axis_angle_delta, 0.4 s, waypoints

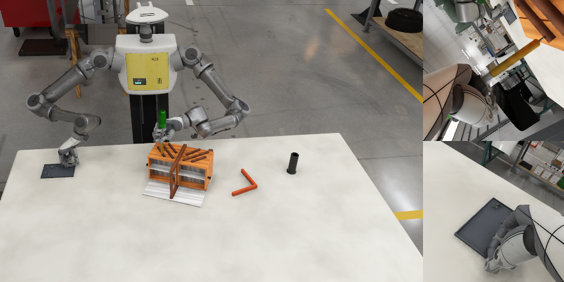R 491 -386 6, 19 12 -97, 15 -98 -9, 0, tips 19 44 122, 20 57 123, 7 47 74, -11 44 67. L 697 21 281, 89 -45 -7, 45 89 5, 0, tips 23 -65 115, 22 -42 71, 6 -40 72, -11 -37 66. Base. Camera 2077 -5 1333, -78 15 -60, 15 99 5

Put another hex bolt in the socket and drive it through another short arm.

right position: 0.0 0.0 -0.1; thumb: 0.0 0.2 -0.1; index: 0.0 -0.1 0.0; middle: 0.0 0.0 0.0; ring: 0.0 0.0 0.0
left position: 0.0 0.4 -0.1; rotation: 0.14 0.97 0.17 0.1; thumb: 0.2 -0.7 -0.5; index: 0.1 -0.7 -1.2; middle: 0.0 -0.9 -0.9; ring: 0.0 -1.0 -0.7
base: 0.0 0.0 0.0
